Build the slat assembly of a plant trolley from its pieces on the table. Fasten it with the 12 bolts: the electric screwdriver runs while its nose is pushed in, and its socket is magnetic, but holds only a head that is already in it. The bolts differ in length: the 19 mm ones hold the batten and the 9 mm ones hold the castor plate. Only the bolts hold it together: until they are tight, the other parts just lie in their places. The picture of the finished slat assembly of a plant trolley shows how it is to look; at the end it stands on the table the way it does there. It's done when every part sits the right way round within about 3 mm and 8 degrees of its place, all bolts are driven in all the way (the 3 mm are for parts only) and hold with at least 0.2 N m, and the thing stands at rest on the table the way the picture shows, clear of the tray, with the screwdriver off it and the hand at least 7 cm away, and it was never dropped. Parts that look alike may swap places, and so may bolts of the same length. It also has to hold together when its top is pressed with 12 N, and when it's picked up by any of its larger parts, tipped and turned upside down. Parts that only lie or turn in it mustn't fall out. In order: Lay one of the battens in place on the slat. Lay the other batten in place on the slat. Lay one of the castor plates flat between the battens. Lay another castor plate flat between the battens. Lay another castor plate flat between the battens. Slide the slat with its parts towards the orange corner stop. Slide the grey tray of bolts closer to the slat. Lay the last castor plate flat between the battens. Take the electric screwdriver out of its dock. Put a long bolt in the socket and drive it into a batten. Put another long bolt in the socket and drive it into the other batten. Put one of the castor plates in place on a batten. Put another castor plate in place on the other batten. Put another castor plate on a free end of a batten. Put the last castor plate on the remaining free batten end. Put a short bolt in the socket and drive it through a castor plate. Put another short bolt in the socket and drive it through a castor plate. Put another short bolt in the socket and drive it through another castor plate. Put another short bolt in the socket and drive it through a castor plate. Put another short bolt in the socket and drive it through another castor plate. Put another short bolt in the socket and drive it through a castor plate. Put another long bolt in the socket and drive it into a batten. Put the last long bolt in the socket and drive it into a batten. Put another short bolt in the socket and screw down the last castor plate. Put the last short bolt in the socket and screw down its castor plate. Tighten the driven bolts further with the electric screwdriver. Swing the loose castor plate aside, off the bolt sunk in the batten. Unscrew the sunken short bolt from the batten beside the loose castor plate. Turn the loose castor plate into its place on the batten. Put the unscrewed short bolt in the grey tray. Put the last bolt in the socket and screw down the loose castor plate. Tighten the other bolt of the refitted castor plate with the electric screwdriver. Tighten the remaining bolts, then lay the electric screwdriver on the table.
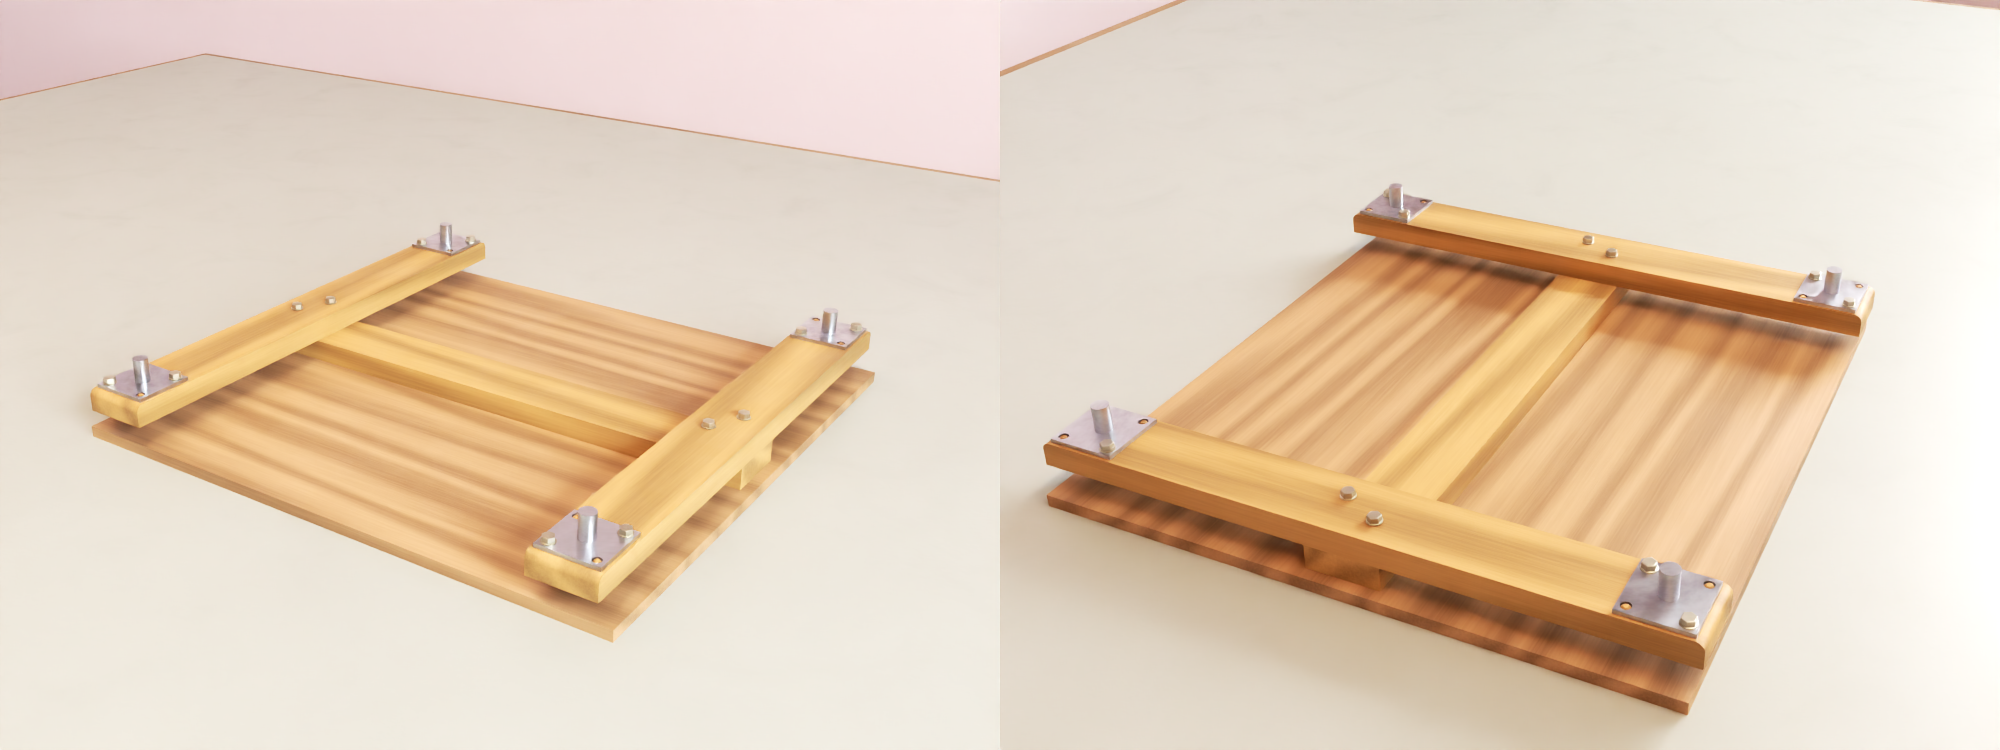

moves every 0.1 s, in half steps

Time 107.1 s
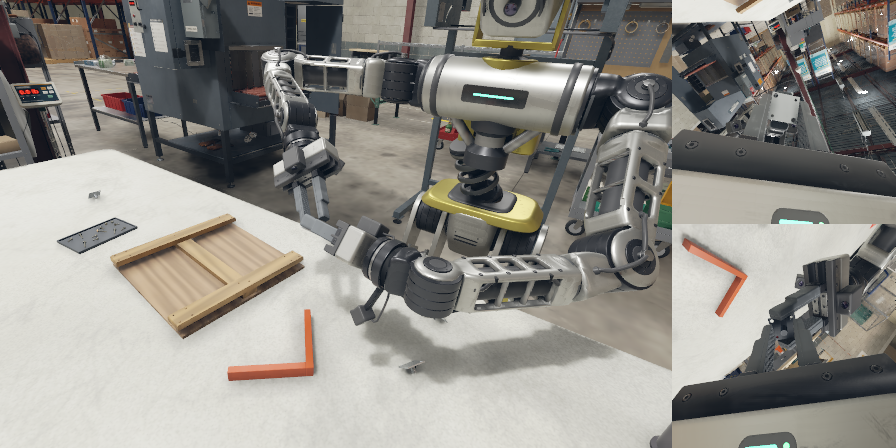C530 R495570372519557420581444479024e468525485 L494570373429500571444439444031e602571351

hold
R500502500
R500500500500500500476
hold
hold
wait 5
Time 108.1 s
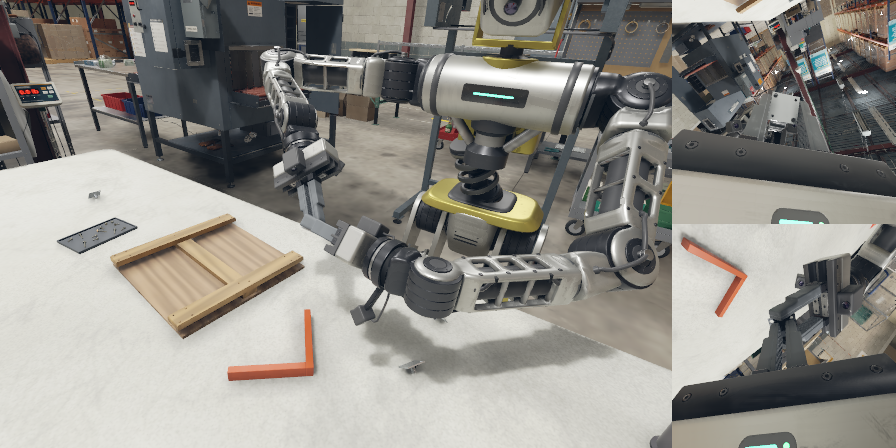C530 R495570371518557420581445479007e468525484 L494571373429500571444439444031e602571352

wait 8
L500500500500500500522
hold
hold
hold
L501500498
L506500494
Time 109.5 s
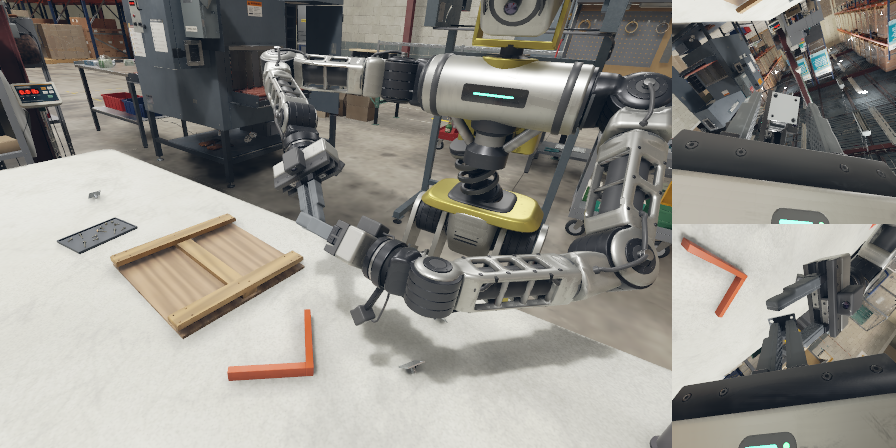C530 R495570371519557420581444479007e468525484 L494571373429500571444439444053e602571352

L516500486e516500486
L527500475
R498500503 L534500467
R492502509506502499500 L536498464
R483510520512506496500 L534500467
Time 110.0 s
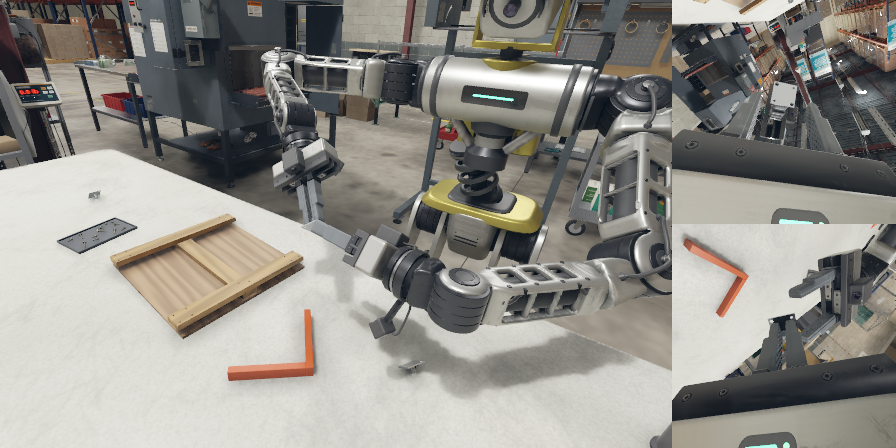C530 R495571372518558420580444478007e468525485 L501571366429501570444439444053e609571348

R468518537521512492500 L525500475
R456528553529516487500 L514500485
R446534565537520485500 L506500494
R440538571540522485500
R438538570541526487500e508494521
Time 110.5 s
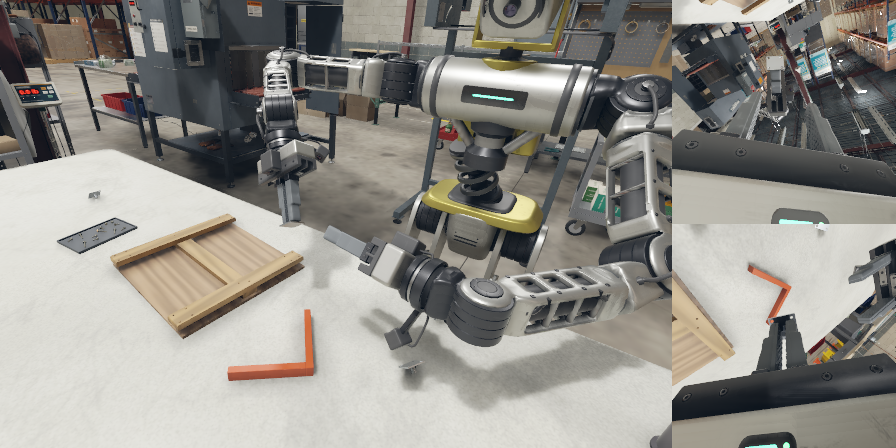C530 R482578387515576436569446451007e471525493 L504571362429500571444439444053e611571347

R438540570541528490500
R436542569540528492500
R438546570540528492500
R439548568538530495500 L500500500
R439550568537530497500
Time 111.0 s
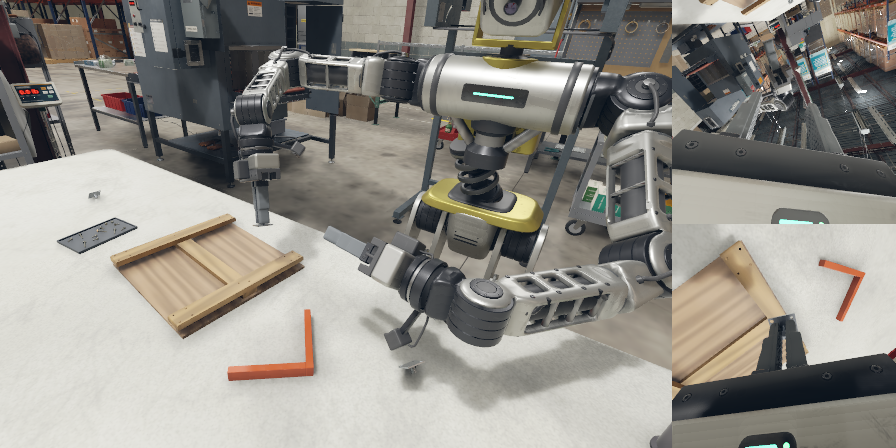C530 R466590405508593464547464419007e472525495 L504571362429500571444439444053e611571347

R439552568536530499500
R441552569535530500500
R444550564533530504500e495498485
R448550557530528505500 Le500500496
R458550545523522505500e492502479
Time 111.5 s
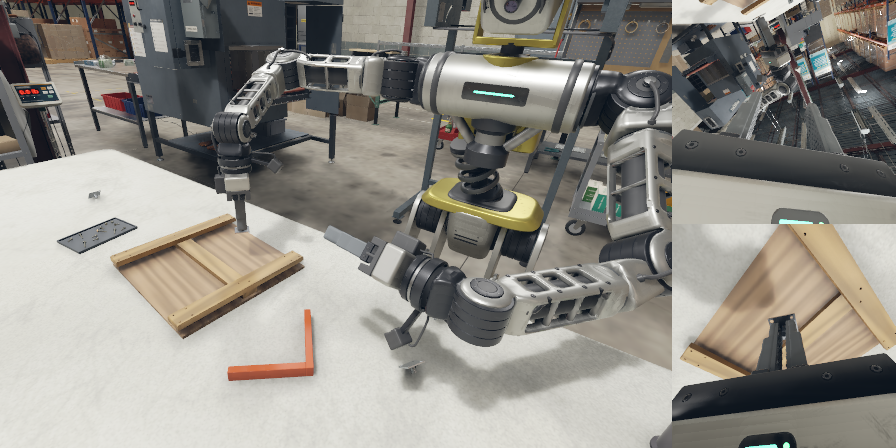C530 R451603422502600492523492403007e470526492 L504570362429500571444439444053e611570347

R473550533517514503500 Le500504496
R486546515508508503500e494500480
R496546507 Le500504500
R498538499
R501534498
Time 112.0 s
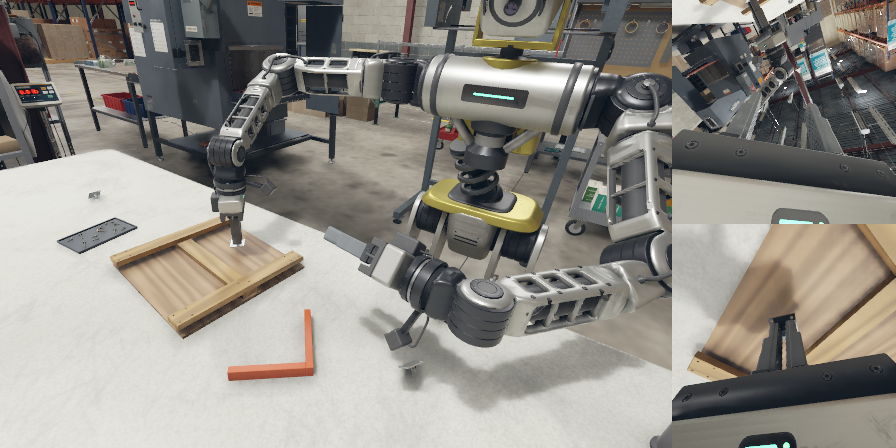C530 R447616427500600500516500401007e469528487 L504571362429500571444439444053e611571347

R499520497500500500500
R500514500
R500510500e498496492
R500508500
R501506498
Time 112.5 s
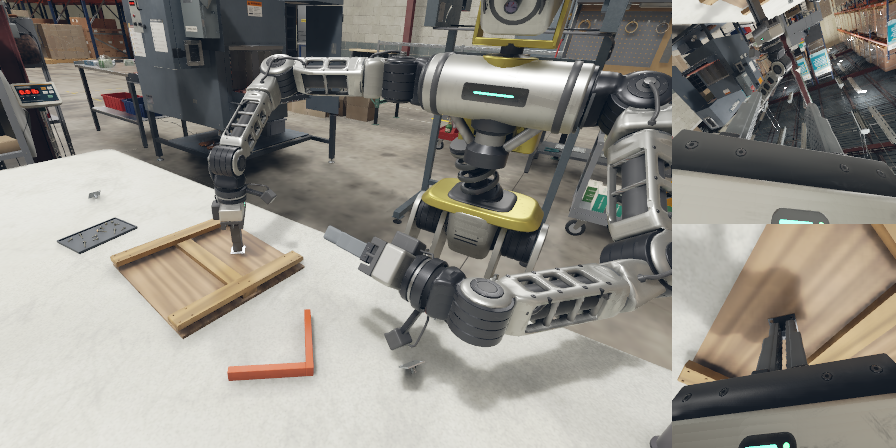C530 R447619427500600500516500401007e469529485 L504570362429500571444439444053e611570347

R502506501
hold
hold
R500502500
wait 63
R500502500500500500516 L499502497498500499500
L501506494498500496500
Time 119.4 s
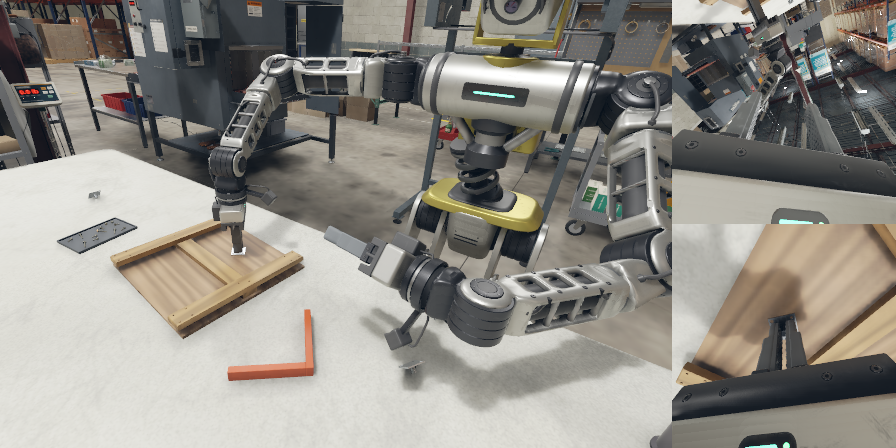C530 R447620427500600500516500401019e468529485 L504571362429501571444439444053e611570347

R500498500 L504510486495502490500
R500490500 L508518476493502481500
R500482500 L510524469489502477500
R500472500 L513530463486502470500
R500462500 L514532459483502466500
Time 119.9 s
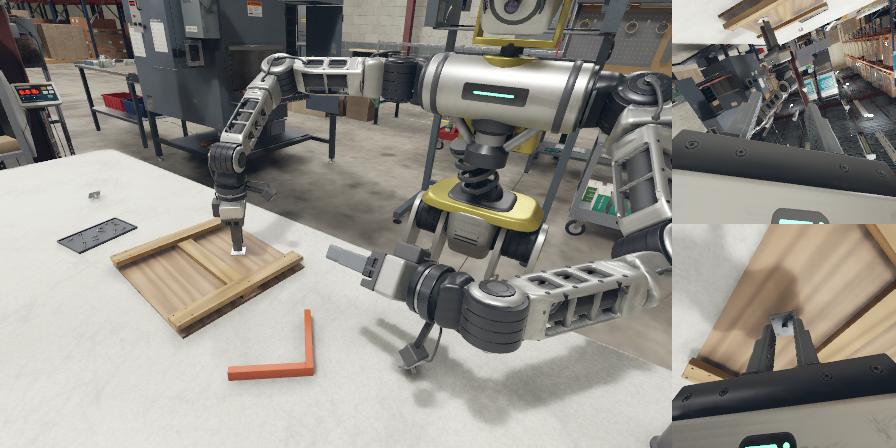C530 R447617427500600500516500401023e469528487 L506576355432519571433445450053e611563343

R500458500 L515534457483502466500
R500462500 L515534457483502466500
R501470498 L515532457483500466500
R500482500 L520532460483500466500
L526534469481498467500
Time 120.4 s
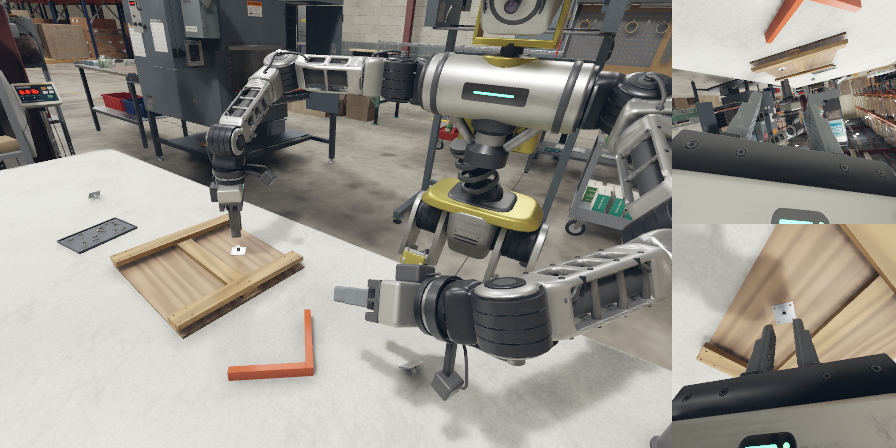C530 R447608427500600500516500401023e470526490 L511585344443549566418462458053e607553339

L534536479481498467500
L542540489481498467500e519474484
L547540496481496467500
L551542501481496467500
L552540504481496470500
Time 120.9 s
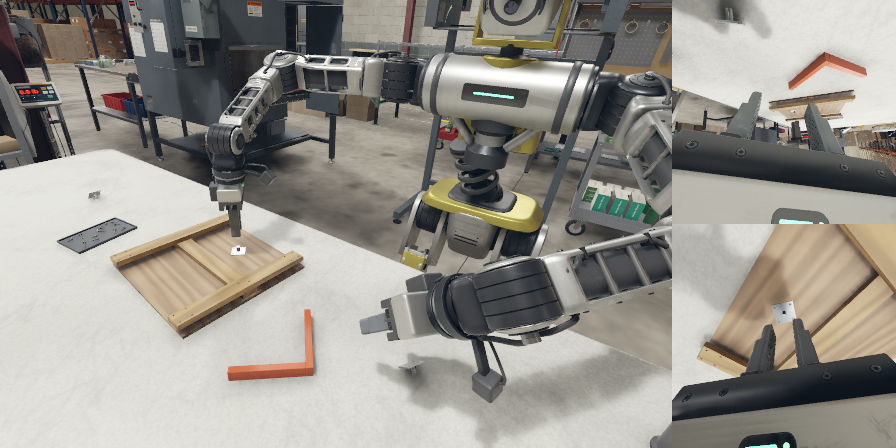C530 R447608427500600500516500401023e470526490 L522595341461575553410481461053e611547335

L552540504481496470500
L550540503479494469500
L547542503480496471500
L540540504483496478500
L529540502489498484500
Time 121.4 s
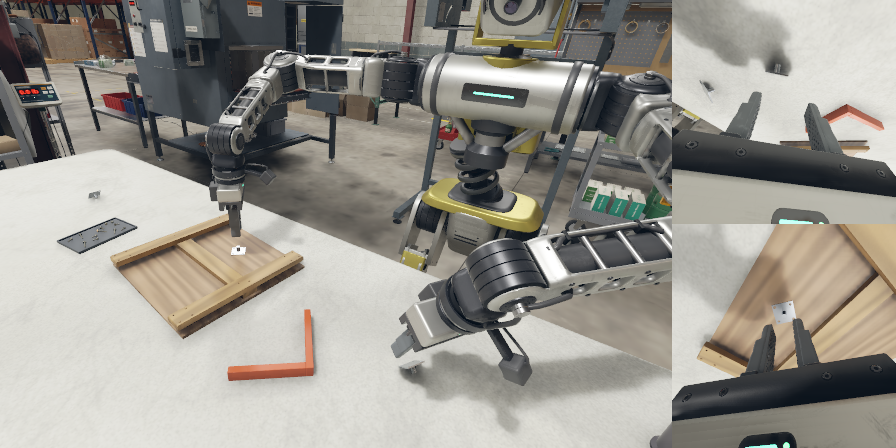C530 R447608427500600500516500401023e470526490 L534606342480591537409497459053e616545333

L519534500493498489500
L509526501
L501514503
L499506502
L500502500
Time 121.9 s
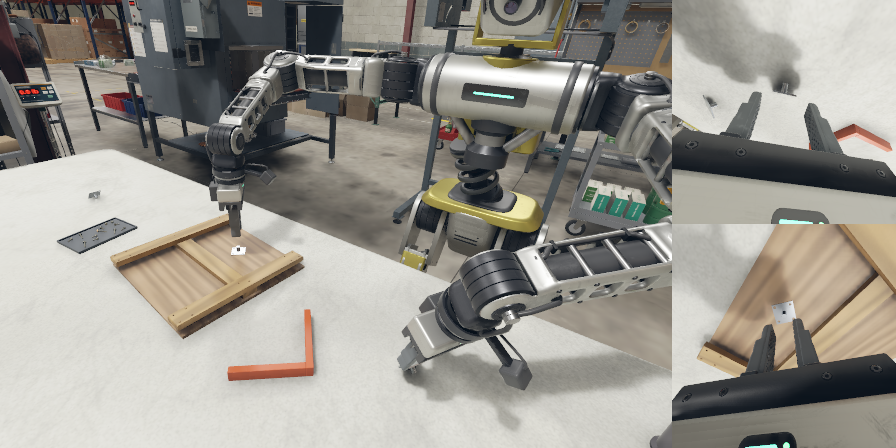C530 R447608427500600500516500401023e470526490 L537612342484593534409500458053e615546334

hold
hold
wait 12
L499506502
L499512506
L496522510
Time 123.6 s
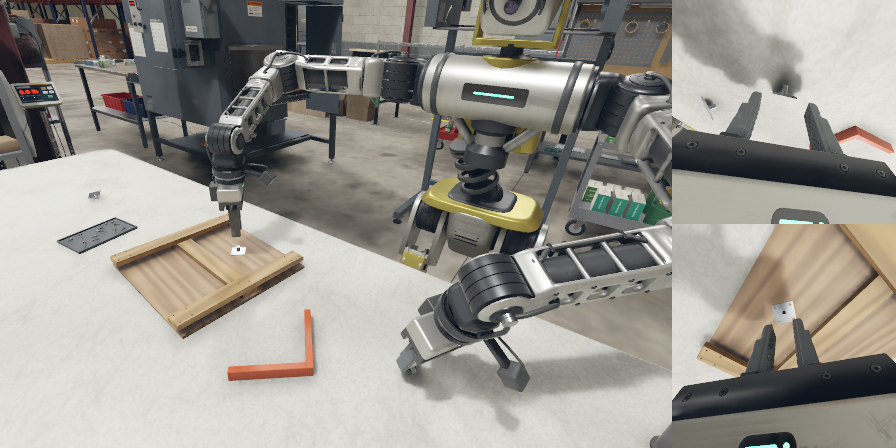C530 R447608427500600500516500401023e470526490 L537613343484593534409500458053e615547334

L495528511
L496532510e490508505
L495530509
L496522507500502500500
L499514506
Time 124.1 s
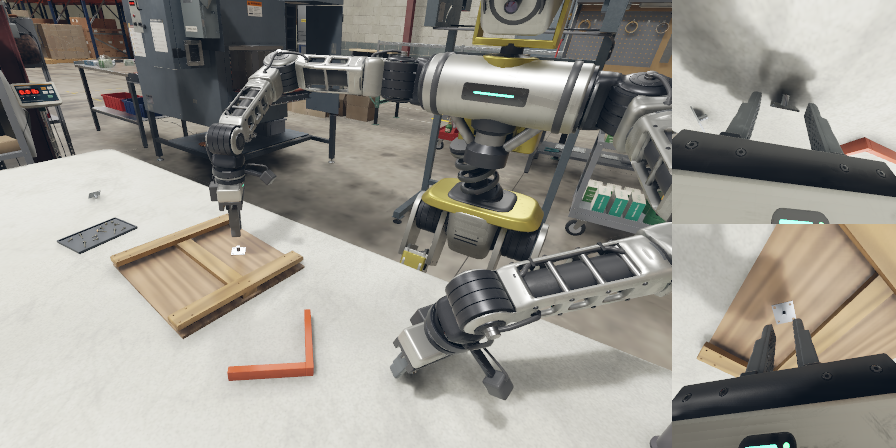C530 R447608427500600500516500401023e470526490 L536621345485593535409500459053e613550335

hold
hold
L500500500499500502460
L500500500500500500460
L500500500500500500461
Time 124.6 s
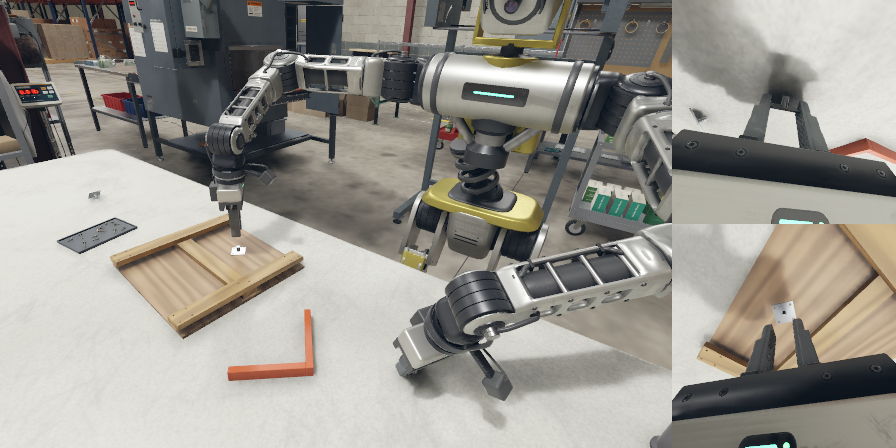C530 R447608427500600500516500401023e470526490 L536621346485593535409500459031e613550336

hold
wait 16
R506494494501498498500 L500494500
R511484486499494497500 L500484500
R521470473499488494500 L500464500
R530458462500484493500 L499450502
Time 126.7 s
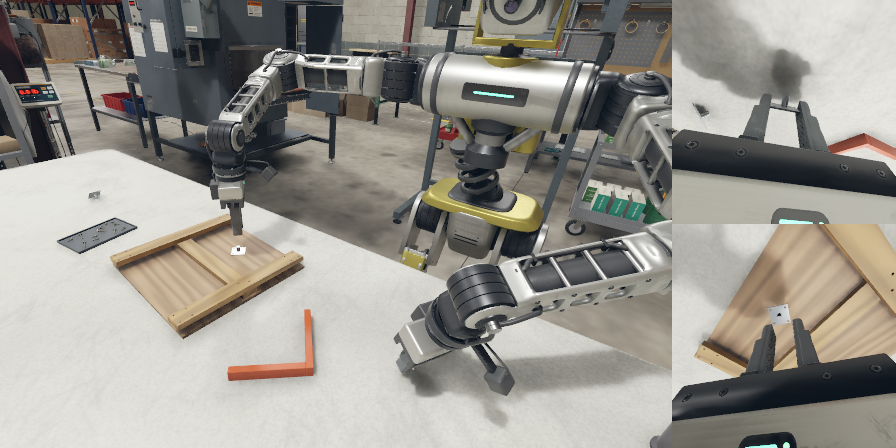C530 R450605424503600500520499402023e469526488 L536617346484593534409500459031e614548335

R539446449499478490500 L489442498500506507500
R543438442497476489500 L476440492502514515500
R545436439497476486500e493476458 L458444488501524529500
R549436436497474486504 L440452487499534539500
R549436436496474488500 L429458482496540549500
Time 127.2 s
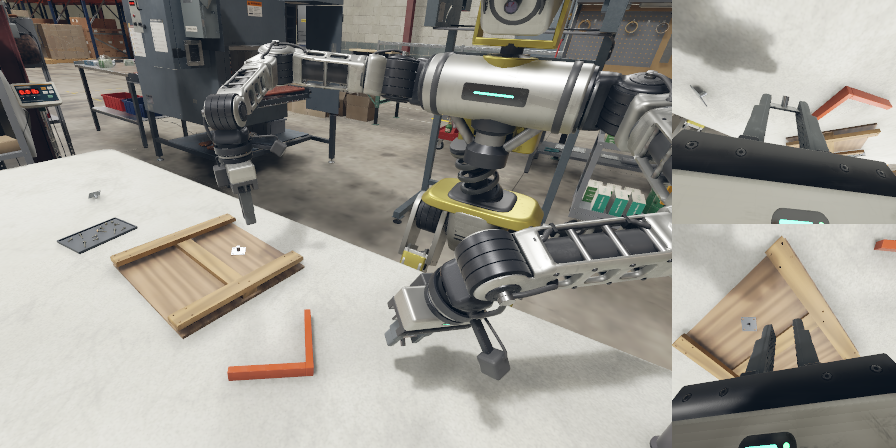C530 R461589409513599500540494409023e467521478 L527603343473588538405482475031e613545334

R548436438494474487500 L424460479494542555500
R547438440494474487497 L421460479489540559500
R546440437494474487500 L422462482487538560500
R548444433492474486500e505478439 L423460483483536562500
R551448433492474486500 L428460484480534563500e465512518
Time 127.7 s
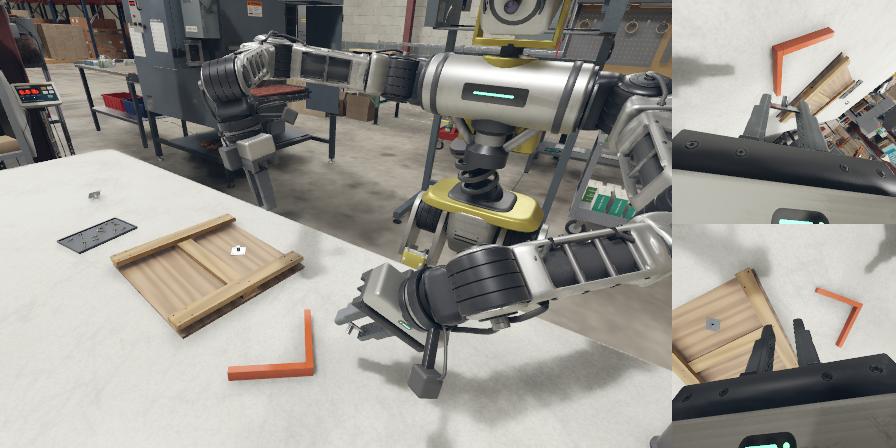C530 R474573392525597498560483421024e467516464 L507592339445570546425434511031e604550338

R555448430492472486500 L442462499476532562500
R555450430490472486500 L455462519473528563500
R550456439490476486500 L473468544471524562500
R541462448490480489500 L485466562468522563500
R530472462493484493500 L493470573467518562500
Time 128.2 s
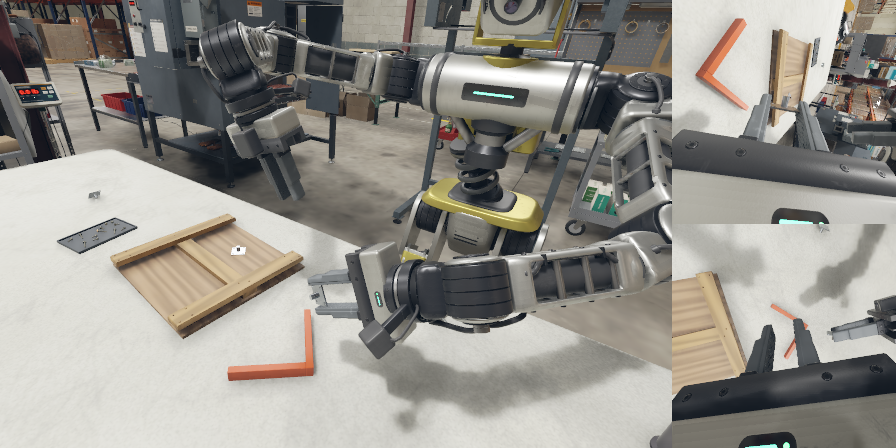C530 R486561376536593498572471437024e470513448 L496583344426547548472413541031e607559342

R520482475496490495500 L492470577467514562500
R507492488 L494470578464510562500e534562533
L498470576462506561500
R500500500498500499500 L500472568465502556500
L497474562470500549500
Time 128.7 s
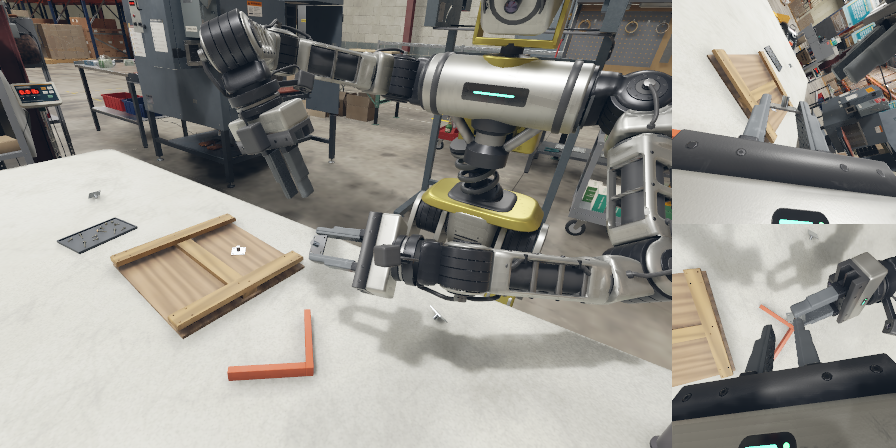C530 R489558371539592497575467443024e471513444 L495574366412513545526434570031e615576351

L497480547475500536500
L498488529484500523500
L499494513493500512500
hold
L500500500
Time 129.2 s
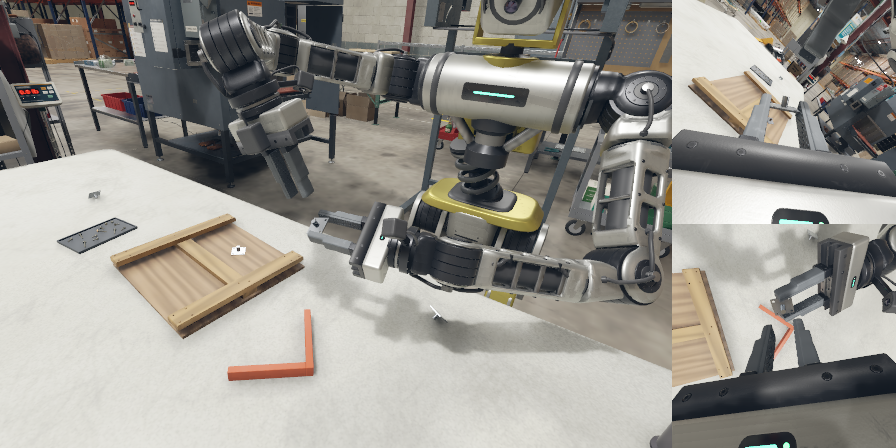C530 R489558371539592497575467443024e471513445 L495571373410501544537450578031e615582358

hold
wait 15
R503506499
R507514500
R513526498502502501500
R514534497
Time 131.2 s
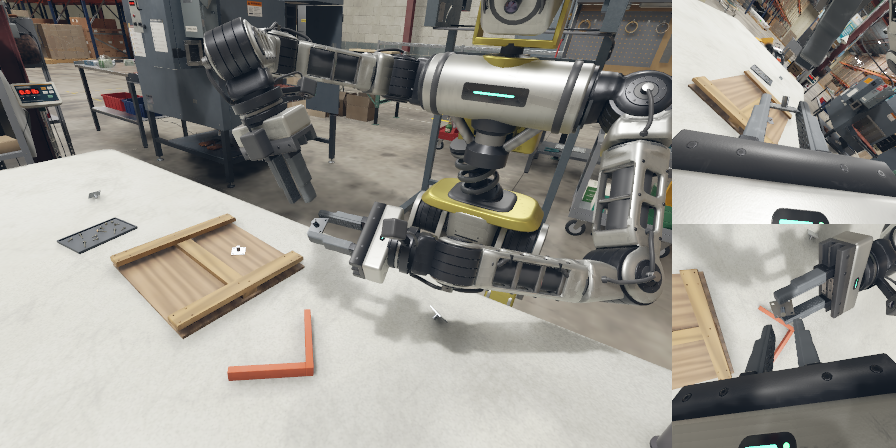C530 R491561371539592497575467442024e471514444 L495571373410501544537450578031e615582357

R515534498500502500500e498506499
R513532501
R511528502
R509526501
R507520500
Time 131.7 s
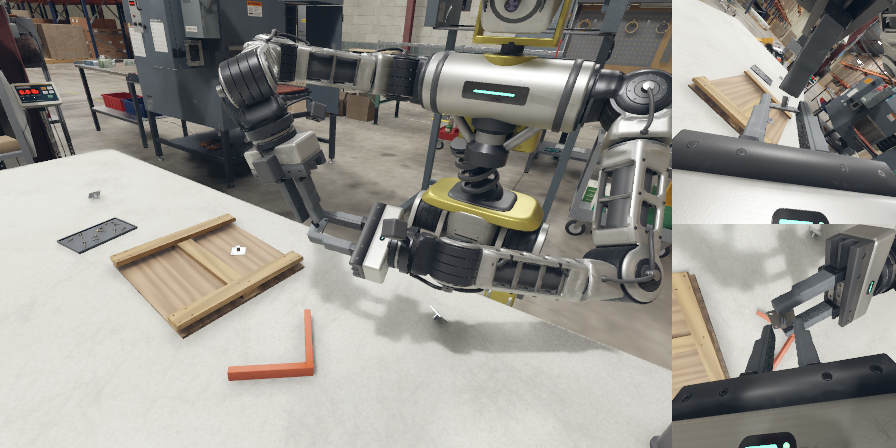C530 R494569371539592497574467442024e471517445 L495572373410501544537449578031e615581358

R506512499
R503506499
hold
hold
R500498500500500500476
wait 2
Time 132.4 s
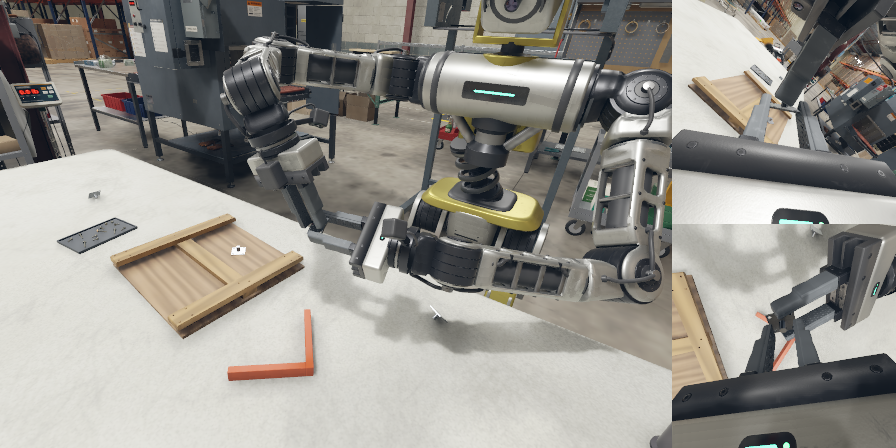C530 R495571371538592497574467442024e471517444 L495571373410501544537450578031e615581358

R500500500
hold
hold
hold
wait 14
L500500500500500500522
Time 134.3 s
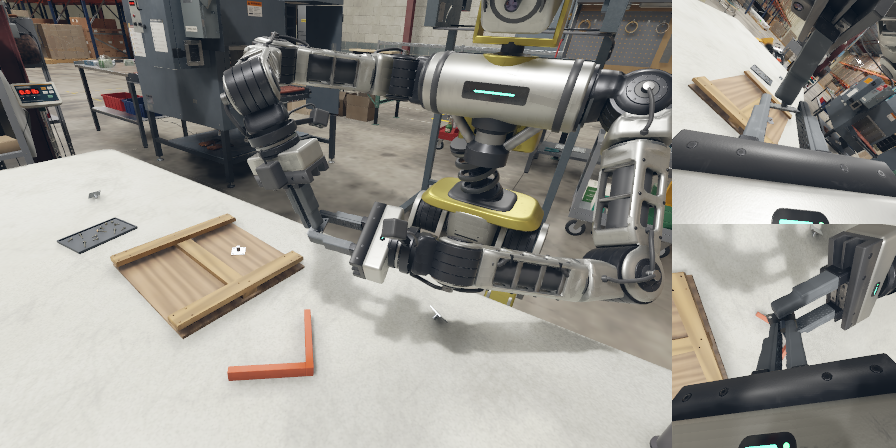C530 R495571371538592497574467442007e471517444 L495571373410501544537450578031e615581358

hold
hold
hold
L503500499
L509500496
L520500491e520500487
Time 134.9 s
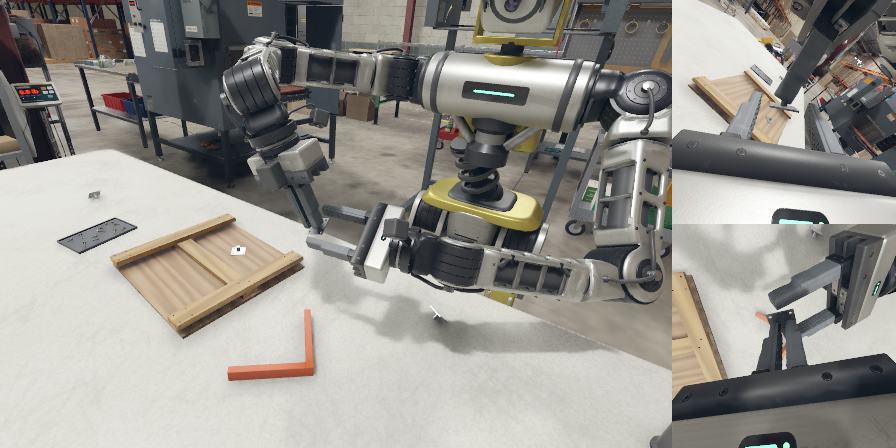C530 R495571371539592497574467442007e471517444 L495571373410501544537450578053e616582358

L534500483
R496502502502502501500 L544498478
R491506511502506504500 L550498477
R481514523503512511500e494490525 L544500482
R467524538505518519500 L529498487
